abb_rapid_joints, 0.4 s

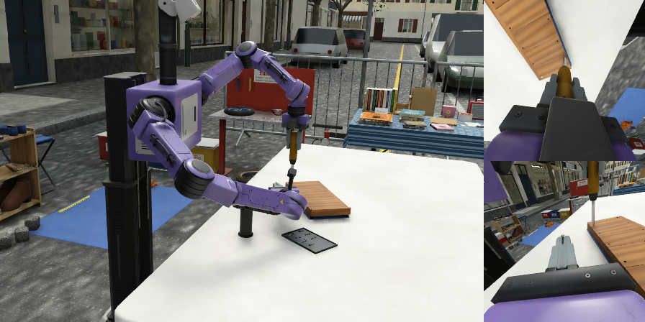R joints 57 42 98 78 136 85 -133, 459 -47 851, -34 94 -7, 94 34 0, 2. L joints 135 29 44 101 -31 -80 -30, 497 151 957, 0 0 -100, -98 19 0, 29. Torso joints 692. Base. Camera 610 -1597 1392, -17 95 -28, 98 19 3
T_ROB_R: MoveAbsJ [56.8,41.6,98.5,78.2,136.2,84.7,-132.6], vmax, fine, tool0;
T_ROB_R: g_MoveTo 1.9;
T_ROB_L: MoveAbsJ [134.7,29.5,44.1,101.2,-30.6,-79.9,-29.8], vmax, fine, tool0;
T_ROB_L: g_MoveTo 29.3;
Set_torso [692.0];
Set_base [0.0,0.0,0.0];

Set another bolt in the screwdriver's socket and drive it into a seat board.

T_ROB_R: MoveAbsJ [56.9,41.5,98.5,78.0,136.1,84.7,-132.5], vmax, fine, tool0;
T_ROB_R: g_MoveTo 0.0;
T_ROB_L: MoveAbsJ [134.3,29.6,43.8,101.5,-31.3,-79.1,-29.9], vmax, fine, tool0;
T_ROB_L: g_MoveTo 0.0;
